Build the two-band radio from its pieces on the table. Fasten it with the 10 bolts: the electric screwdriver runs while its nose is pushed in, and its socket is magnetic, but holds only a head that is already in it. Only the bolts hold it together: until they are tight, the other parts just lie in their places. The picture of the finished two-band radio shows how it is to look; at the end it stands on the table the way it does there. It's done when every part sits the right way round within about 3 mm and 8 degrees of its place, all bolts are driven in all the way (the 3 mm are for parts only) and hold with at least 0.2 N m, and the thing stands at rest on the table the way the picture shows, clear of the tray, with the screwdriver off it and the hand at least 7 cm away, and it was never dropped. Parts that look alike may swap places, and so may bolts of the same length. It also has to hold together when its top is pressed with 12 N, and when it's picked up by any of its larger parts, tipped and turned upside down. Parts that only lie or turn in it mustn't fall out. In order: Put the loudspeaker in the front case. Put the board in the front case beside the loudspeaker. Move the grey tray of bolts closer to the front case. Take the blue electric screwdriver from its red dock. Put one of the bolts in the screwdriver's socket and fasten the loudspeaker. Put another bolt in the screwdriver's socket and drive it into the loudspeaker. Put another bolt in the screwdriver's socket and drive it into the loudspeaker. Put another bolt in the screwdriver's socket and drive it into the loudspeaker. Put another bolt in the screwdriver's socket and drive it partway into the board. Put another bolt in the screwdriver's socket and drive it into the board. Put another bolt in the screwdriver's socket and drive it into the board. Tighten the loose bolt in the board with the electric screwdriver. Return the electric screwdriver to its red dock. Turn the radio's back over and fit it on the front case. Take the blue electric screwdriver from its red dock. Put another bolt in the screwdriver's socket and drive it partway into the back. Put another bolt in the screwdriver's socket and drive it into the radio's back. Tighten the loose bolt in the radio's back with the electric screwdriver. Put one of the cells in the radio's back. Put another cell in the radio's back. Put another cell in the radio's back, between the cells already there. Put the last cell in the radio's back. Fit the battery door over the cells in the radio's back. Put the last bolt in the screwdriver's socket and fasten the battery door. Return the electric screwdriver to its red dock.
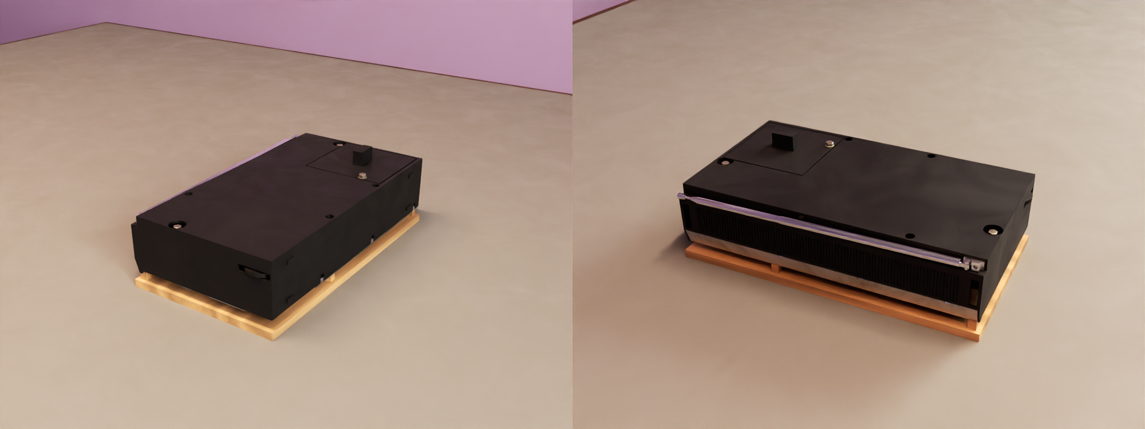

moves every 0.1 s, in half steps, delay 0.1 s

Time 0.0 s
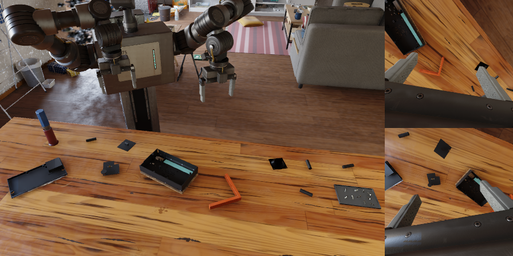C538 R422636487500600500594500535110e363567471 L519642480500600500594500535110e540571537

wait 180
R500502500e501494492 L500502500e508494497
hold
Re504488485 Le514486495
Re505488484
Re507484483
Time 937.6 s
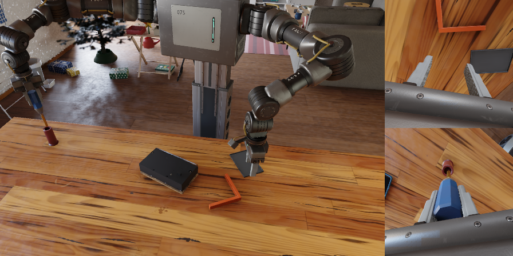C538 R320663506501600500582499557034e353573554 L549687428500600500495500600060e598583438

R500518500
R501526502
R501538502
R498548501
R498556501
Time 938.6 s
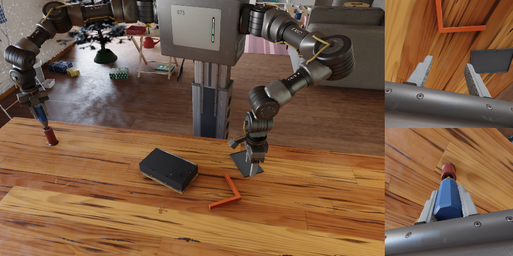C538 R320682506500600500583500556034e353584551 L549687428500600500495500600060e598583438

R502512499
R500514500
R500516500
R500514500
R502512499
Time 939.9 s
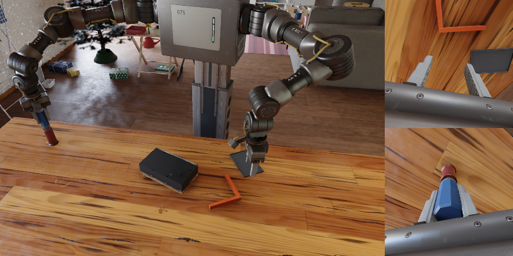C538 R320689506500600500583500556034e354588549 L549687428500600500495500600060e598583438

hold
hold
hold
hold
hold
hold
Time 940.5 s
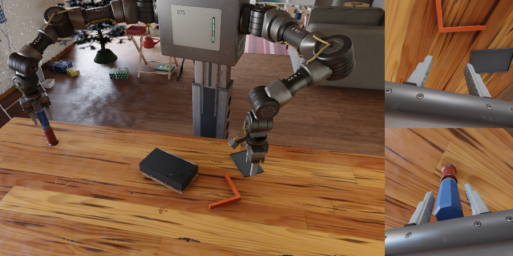C538 R320689506499600500583500556056e354588549 L549687428500600500495500600060e598583438

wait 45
R500496500
R500484500
R501464502
R503436500
R507414503
R514402509
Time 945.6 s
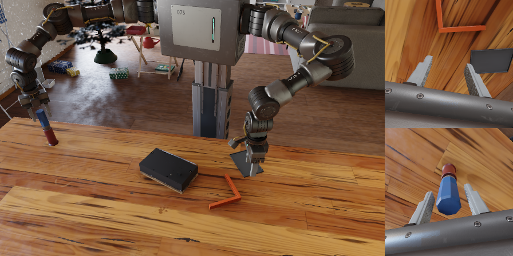C538 R320682506499600500583500556056e353584551 L549687428500600500495500600060e598583438

R527414527
R549450554
R566490573500500497504
R573524580
R571546574e496520582
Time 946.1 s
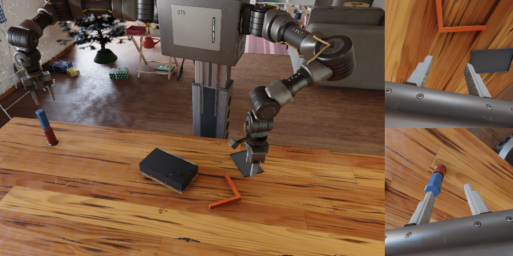C538 R329666515499600500583501556059e350576568 L549687428500600500495500600060e598583438

R567566568
R562574559
R556574553
R546562543e504530532
R534544533
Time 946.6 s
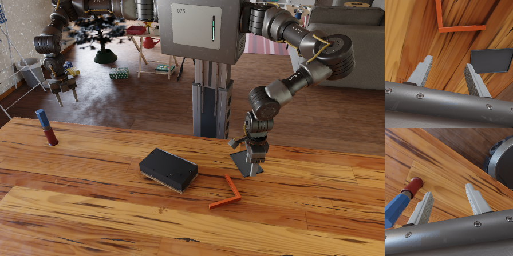C538 R345681531500600500582500557060e350582584 L549687428500600500495500600060e598582437

R520526520
hold
hold
R502498499
hold
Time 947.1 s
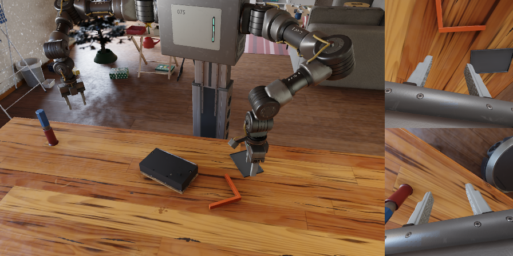C538 R350688536500600500583500556060e350586587 L549687428500600500495500600060e598583438

hold
hold
hold
hold
R500500500
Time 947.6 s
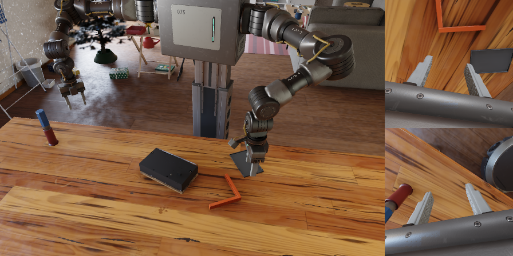C538 R350687536500600500583500557060e350585587 L549687428500600500495500600060e598583438

hold
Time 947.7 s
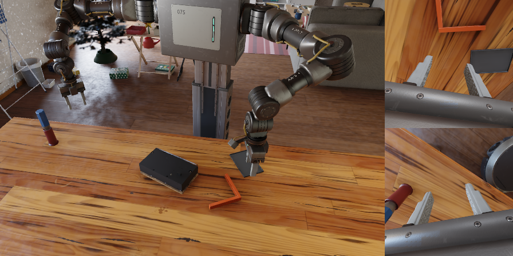C538 R350687536500600500583500557060e350585587 L549687428500600500495500600060e598583438

hold
hold
hold
hold
hold
hold
hold
R500500500
done
